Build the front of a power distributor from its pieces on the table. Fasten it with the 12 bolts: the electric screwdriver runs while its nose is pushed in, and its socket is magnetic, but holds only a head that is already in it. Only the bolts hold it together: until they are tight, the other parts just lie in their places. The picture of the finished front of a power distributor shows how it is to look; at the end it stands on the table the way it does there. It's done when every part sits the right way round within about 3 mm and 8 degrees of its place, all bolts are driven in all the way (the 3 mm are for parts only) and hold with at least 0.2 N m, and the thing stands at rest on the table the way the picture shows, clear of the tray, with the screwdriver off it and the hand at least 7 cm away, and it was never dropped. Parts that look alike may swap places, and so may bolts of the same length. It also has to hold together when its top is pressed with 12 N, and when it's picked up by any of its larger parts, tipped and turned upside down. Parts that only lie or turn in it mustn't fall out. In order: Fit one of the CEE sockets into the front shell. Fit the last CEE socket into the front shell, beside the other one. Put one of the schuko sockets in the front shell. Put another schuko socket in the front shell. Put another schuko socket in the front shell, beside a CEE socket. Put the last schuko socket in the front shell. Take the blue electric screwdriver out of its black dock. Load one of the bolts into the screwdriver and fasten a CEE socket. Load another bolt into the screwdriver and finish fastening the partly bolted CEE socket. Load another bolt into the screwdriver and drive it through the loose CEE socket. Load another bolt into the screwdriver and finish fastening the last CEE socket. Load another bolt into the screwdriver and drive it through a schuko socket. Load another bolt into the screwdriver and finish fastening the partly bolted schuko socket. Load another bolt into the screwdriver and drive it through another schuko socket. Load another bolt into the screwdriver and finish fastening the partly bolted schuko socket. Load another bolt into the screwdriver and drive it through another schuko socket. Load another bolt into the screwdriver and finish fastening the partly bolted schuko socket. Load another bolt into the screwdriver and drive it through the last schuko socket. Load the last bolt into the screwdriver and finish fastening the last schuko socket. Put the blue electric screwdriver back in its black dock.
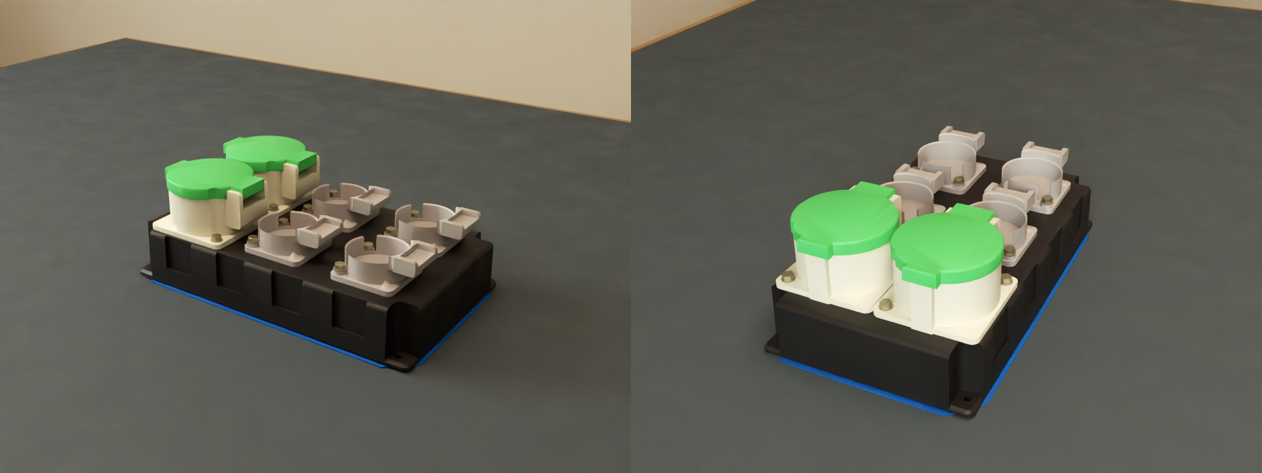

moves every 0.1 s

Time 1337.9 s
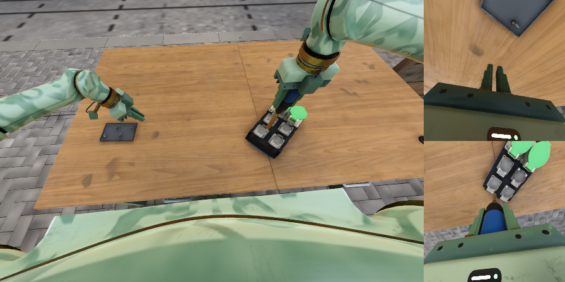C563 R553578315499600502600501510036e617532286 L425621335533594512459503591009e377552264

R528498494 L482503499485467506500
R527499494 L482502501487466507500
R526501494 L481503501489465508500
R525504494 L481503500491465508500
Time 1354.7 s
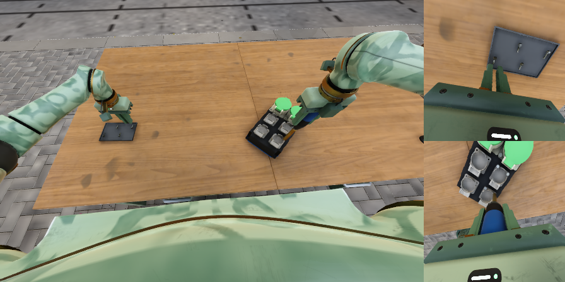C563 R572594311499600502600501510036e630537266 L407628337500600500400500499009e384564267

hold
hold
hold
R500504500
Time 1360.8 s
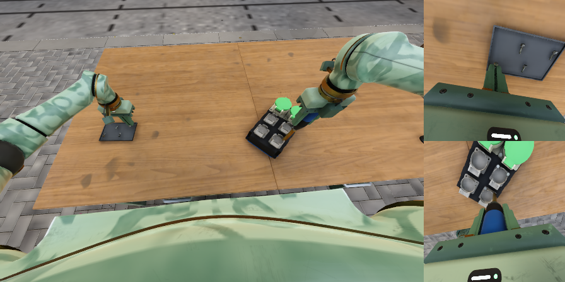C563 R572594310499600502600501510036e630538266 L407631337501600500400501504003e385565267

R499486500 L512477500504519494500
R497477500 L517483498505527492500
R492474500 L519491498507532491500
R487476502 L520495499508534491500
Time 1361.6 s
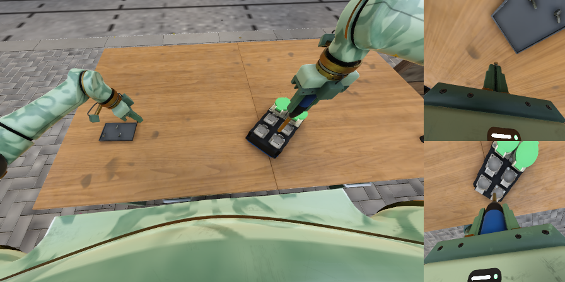C563 R561580313499600502600501510036e625534276 L424624335528595510443509582003e381564263

R470494505 L522496499515533494500
R470495505 L521497500517532495500
R471495506 L521496500519530496500
R471496507 L521496500521529496500
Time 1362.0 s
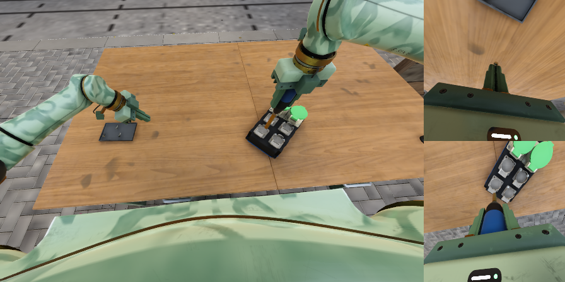C563 R548578316499600502600501510036e616532287 L433622334540590517486487598003e380565260

R471496507 L521496499523528496500
R471495506 L520495499524527496500
R471494505 L520494498525527496500
R471494506e475499518 L520494498525527496500
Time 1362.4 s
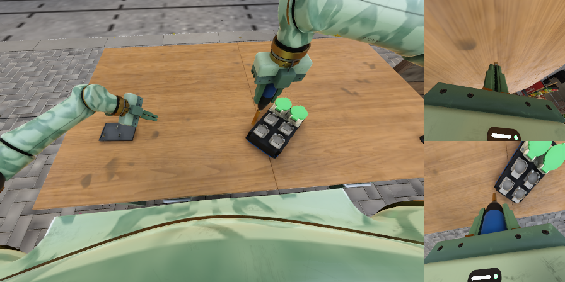C563 R536577318499600502600501510036e606530296 L441620334554579528523454586003e379568256

R471494506 L521495497525527496500
R470494505 L521494497524526496500
R470493505 L522493497525526496500
R470493505 L521493497525527496500
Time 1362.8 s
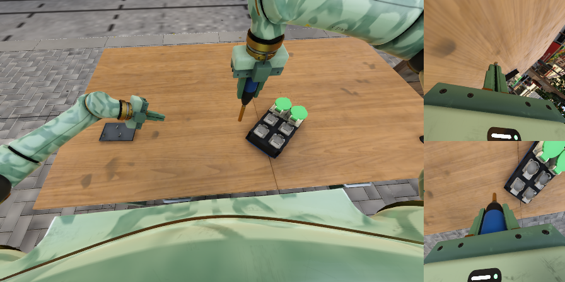C563 R523575321499600502600501510036e594529303 L449619332569566530547428550003e380571253

R470494506 L521494496525527496500
R470494506 L520494497525527496500
R471494506 L520494496526526497500
R471493506e471498509 L520494496527525497500
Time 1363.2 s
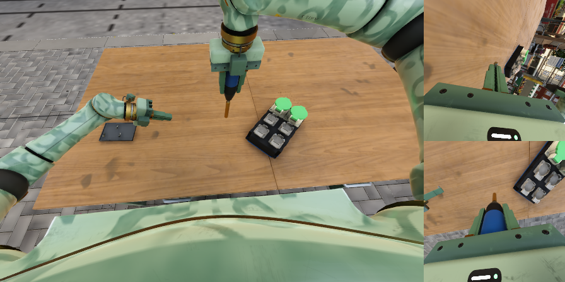C563 R512573323499600502600501510036e582526307 L456617331581554523554416508003e384576254

R471494506 L520494496528523497500
R470495505 L520494497529522496500
R471494505 L520494497531520496500
R471494505 L520495496533517496500
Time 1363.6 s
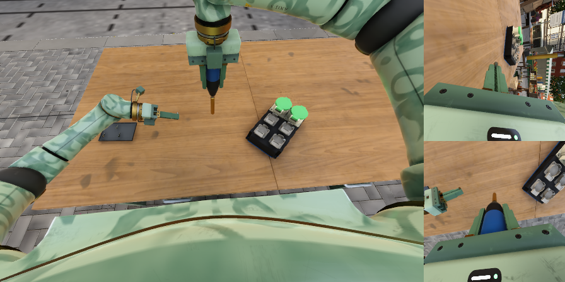C563 R498570326499600502600501510036e570524310 L466614330591540515542424450003e389580257

R472494506 L520495496534514495500
R472494506 L519494497534512494500
R474496505 L519494498534511494500
R477500505 L519493498535511494500
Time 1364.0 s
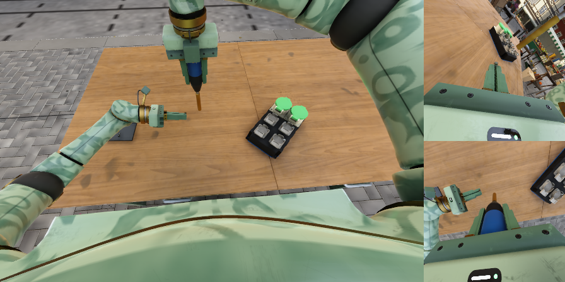C563 R488569328499600502600501510036e558523310 L473613330595527514526451417003e394586256

R482503505e480507499 L519494497534510494500
R487504504 L518494497532509494500
R492504501 L515495497527507495500
R497504500 L510497497519505496500
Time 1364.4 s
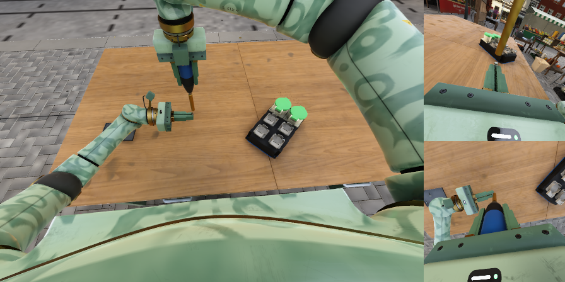C563 R482572330499600502600501510036e551526310 L480611330599513510512491401003e402591257

R500502500 L505499498510503498500
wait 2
R500498499 L500499499
hold
L500499499501500500500
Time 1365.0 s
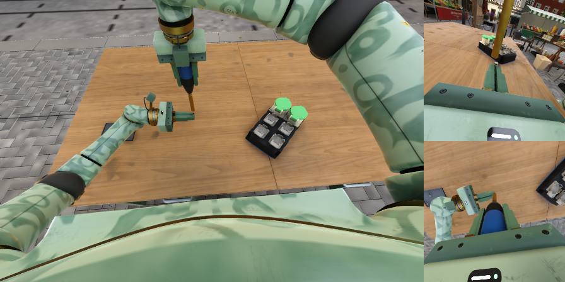C563 R482573330499600502600501510036e551526310 L481611329599510509509500400003e403591257

hold
hold
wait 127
R500499499
R500502497
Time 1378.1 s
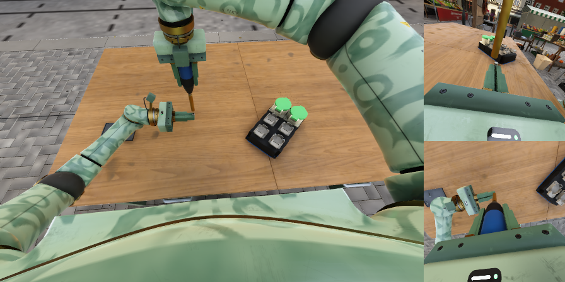C563 R482573330499600502600501510036e551526310 L481611329599510509509501400003e403591257

R500505495
R501506495
R501506496 L500499500
R500505498
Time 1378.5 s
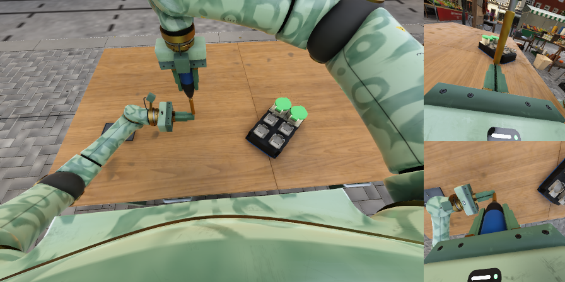C563 R482576329499600502600501510036e551528310 L481611329599511509509500400003e403591257

R500504499
R500505498
R501506498
R501507499
